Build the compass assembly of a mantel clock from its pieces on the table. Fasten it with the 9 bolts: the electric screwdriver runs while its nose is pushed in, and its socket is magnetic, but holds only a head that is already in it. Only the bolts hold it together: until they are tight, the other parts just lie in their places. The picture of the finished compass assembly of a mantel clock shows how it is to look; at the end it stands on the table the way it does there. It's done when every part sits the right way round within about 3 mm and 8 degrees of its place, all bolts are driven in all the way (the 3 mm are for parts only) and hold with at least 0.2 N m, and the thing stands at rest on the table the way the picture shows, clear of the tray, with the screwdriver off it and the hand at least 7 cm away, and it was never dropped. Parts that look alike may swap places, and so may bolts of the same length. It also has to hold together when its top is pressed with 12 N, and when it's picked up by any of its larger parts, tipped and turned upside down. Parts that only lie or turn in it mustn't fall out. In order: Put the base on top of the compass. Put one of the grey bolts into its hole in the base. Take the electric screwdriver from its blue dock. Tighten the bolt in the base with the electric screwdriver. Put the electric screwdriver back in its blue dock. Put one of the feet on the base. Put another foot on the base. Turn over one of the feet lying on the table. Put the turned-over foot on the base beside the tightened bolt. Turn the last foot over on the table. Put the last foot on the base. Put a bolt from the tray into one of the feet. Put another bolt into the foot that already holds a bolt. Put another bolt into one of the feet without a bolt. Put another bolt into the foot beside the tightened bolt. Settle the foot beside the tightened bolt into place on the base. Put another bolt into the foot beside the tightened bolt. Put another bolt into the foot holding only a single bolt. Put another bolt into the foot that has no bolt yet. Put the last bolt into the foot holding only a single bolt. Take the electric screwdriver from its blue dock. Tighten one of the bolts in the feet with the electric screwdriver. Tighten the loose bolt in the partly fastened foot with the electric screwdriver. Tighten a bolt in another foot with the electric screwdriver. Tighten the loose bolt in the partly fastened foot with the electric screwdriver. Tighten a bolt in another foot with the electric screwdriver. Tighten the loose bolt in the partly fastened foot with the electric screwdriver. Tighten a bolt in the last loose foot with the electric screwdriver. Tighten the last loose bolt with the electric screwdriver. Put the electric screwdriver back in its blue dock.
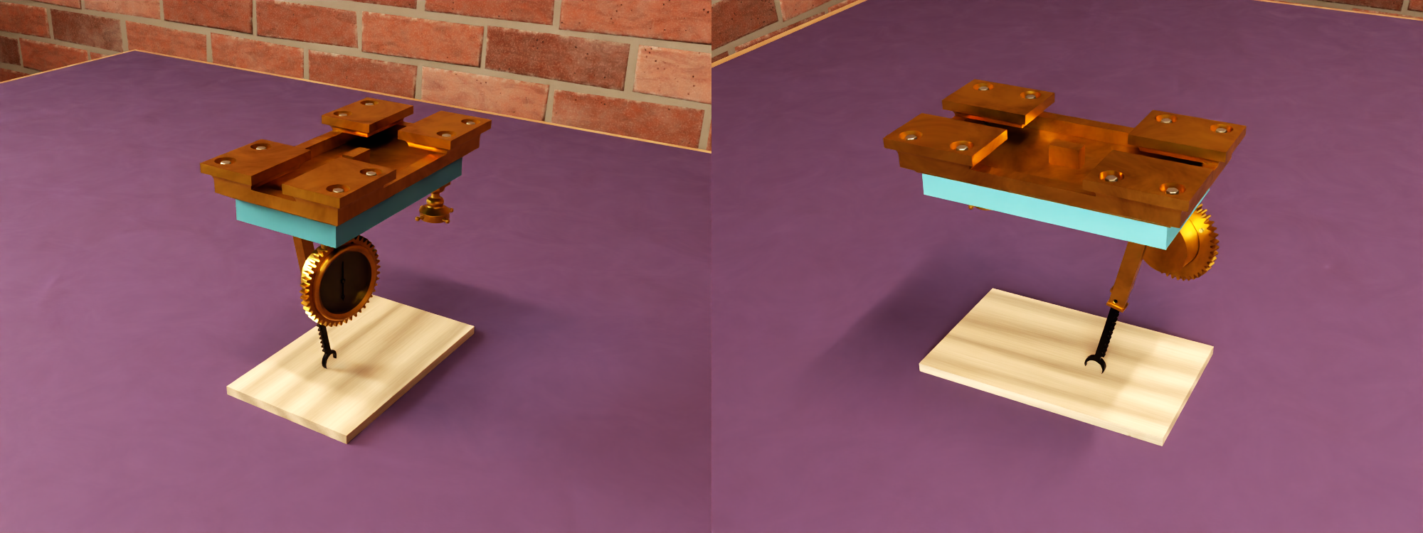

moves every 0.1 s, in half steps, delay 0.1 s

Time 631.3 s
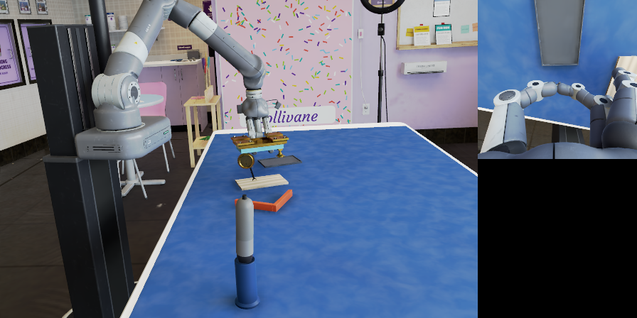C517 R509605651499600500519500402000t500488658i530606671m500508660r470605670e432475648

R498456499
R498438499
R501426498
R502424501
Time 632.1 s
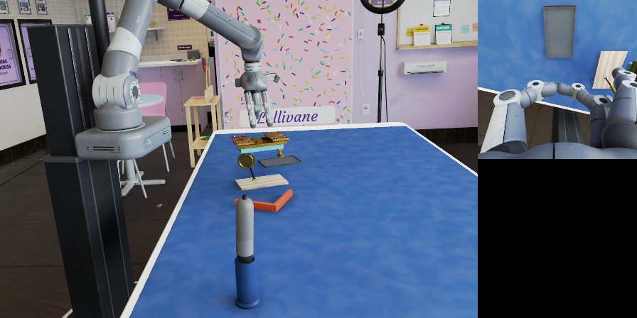C517 R510577649500600503526503404000t500488658i530606671m500508660r470605670e424461634

R529472428515454501500
R535482421519448502500
R534486423521446503500e551496449
R532486427520446505500
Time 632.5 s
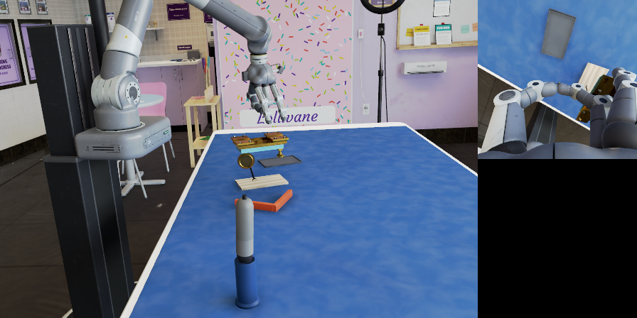C517 R516572635496599514556514418000t500488658i530606671m500508660r470605670e432457620

R531488429519448507500
R534492428516448508500
R532500431514452509500
R523516451510466507500
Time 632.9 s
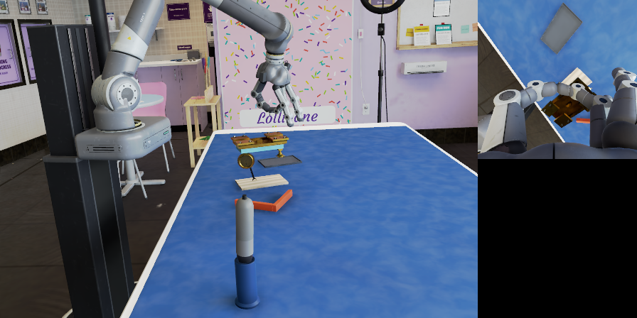C517 R523570619484596523582526449000t500488658i530606671m500508660r470605670e447461613

R514530471507480503500
R506536487504490502500
R503540495
R503534499
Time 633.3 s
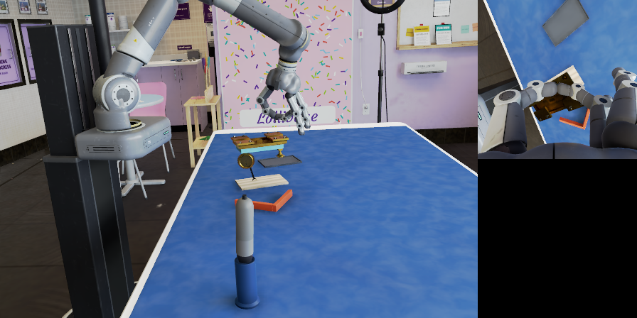C517 R525577613477594525588531463000t500488658i530606671m500508660r470605670e455466612

R503524499
R500512500
hold
Rm500496498
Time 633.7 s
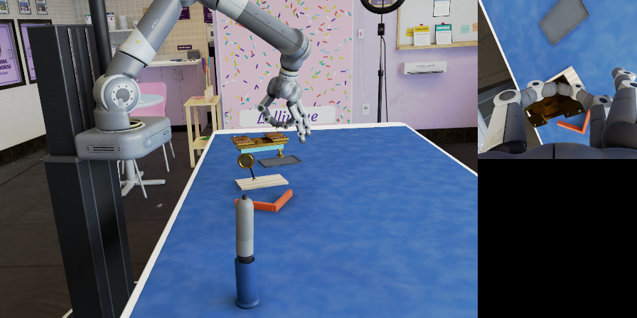C517 R526581613478594525587531462000t500488658i530606671m500508660r470605670e457467612

hold
hold
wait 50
R501502498
R501506498
